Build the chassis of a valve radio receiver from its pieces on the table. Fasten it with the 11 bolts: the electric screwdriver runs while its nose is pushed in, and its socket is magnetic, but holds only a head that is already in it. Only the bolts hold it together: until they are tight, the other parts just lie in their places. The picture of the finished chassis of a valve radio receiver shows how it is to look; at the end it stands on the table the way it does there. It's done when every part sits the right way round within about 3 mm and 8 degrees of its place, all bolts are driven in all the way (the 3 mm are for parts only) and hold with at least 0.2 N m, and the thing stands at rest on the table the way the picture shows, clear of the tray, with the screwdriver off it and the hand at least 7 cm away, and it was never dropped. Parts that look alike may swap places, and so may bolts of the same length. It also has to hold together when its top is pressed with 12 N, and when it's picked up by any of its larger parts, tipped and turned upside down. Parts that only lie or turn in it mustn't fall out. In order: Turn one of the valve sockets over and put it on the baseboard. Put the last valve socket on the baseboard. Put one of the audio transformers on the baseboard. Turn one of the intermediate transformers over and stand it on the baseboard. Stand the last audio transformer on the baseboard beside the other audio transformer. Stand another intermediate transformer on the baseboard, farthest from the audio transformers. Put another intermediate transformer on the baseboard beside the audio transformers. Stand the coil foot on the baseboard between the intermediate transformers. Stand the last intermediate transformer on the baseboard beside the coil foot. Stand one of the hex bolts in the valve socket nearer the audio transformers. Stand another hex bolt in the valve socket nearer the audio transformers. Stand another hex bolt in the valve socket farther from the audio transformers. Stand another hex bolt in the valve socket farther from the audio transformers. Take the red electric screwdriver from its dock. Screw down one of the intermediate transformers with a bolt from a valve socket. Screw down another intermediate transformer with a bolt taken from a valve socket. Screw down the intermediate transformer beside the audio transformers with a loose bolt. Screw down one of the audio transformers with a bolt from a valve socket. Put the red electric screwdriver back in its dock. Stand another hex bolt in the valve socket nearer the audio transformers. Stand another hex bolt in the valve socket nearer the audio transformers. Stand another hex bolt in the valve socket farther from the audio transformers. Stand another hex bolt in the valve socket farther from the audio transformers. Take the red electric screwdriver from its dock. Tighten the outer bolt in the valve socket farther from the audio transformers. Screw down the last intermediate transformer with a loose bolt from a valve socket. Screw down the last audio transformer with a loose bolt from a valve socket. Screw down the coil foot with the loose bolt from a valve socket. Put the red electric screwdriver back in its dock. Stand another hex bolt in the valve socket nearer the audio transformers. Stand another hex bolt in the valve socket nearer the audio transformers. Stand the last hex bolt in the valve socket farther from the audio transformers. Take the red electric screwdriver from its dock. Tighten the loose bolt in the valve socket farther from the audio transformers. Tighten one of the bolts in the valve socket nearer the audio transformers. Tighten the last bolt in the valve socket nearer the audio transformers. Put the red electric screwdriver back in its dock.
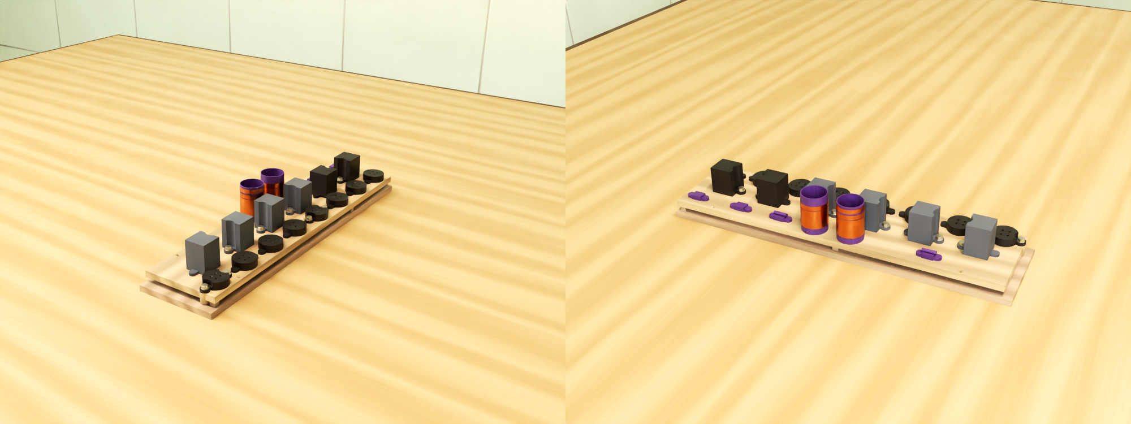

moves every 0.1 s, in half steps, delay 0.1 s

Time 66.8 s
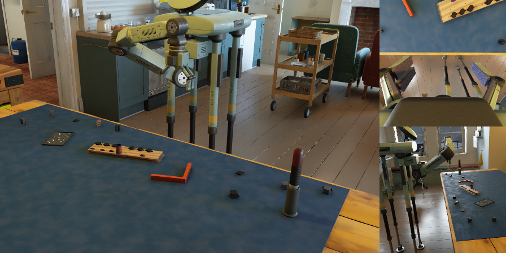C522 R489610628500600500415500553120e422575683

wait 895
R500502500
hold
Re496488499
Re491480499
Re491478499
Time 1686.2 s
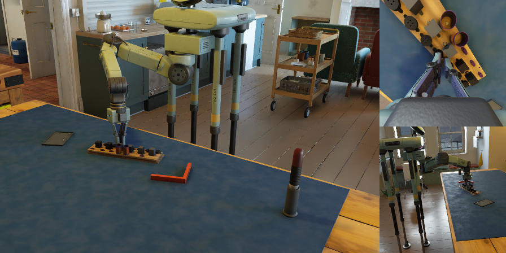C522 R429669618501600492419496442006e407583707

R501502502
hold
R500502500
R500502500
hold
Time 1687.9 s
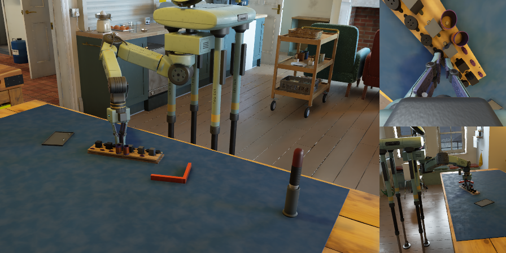C522 R429668618501600492419496442009e407583708

R500486500
R500492500
hold
hold
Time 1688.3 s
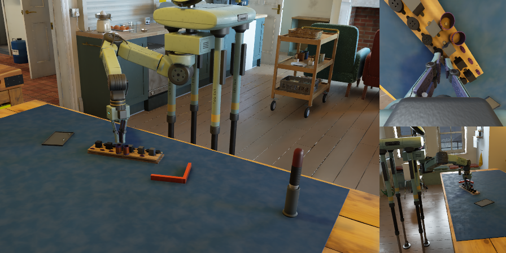C522 R429666618501600492418496442009e407581708

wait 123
R500498500
R499484498
R498468499500498500539
R487456506500492500500
R471452513502484501500
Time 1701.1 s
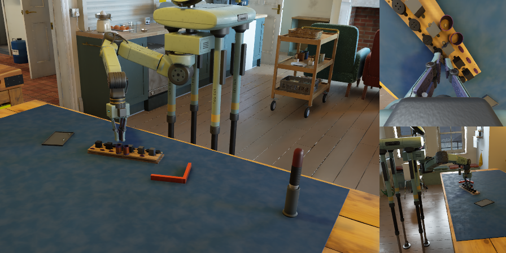C522 R428663618501600492419496442009e408580709

R444466521503468503500
R425488527506454505500
R409500532506448505500
R407502532506448505500
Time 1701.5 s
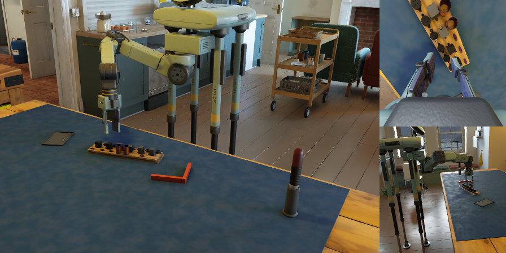C522 R417656622500600494434496425043e409580715

R408502534506448505500
R411500536506448505500
R411500538506448505500
R411500538507446504500
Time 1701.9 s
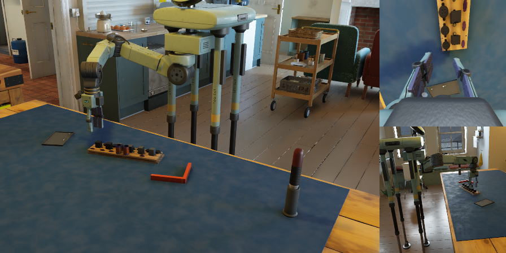C522 R398656630499600498468498405048e409584720

R411500538507446502500e496522507
R414498535507448502500
R412498535507448502500
R416498534507448502500
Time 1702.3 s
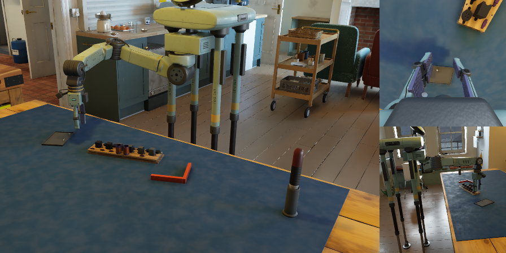C522 R378655638498600502508502400048e408589722

R428506530504454501500
R437516526504462501500
R457528517504476501500
R476538510502486501500
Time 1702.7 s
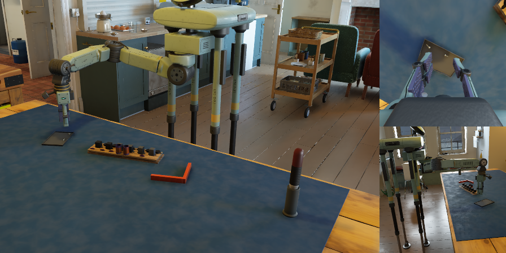C522 R362657645497600505541506409048e407592721

R489544504
R496544501
R499540498
R501532496
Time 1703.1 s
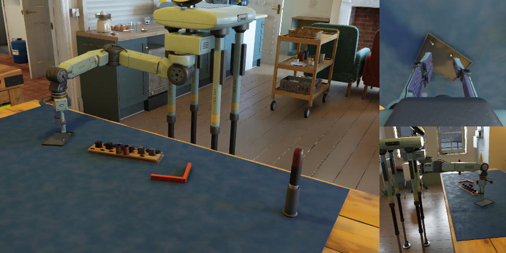C522 R358667646497600506546507412048e406598720

R501520498
hold
hold
hold
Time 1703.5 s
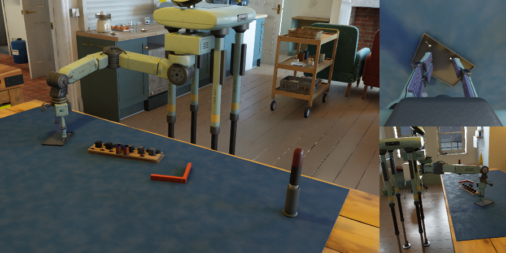C522 R358670646497600506546507412048e405599720

hold
R500500500500498500500
hold
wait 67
R500506500
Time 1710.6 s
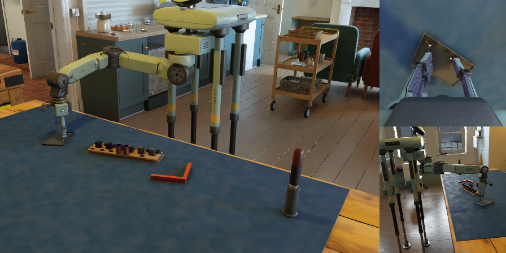C522 R358670646496600506547507412048e405599720

R499514502
R499514502
R498508501
hold
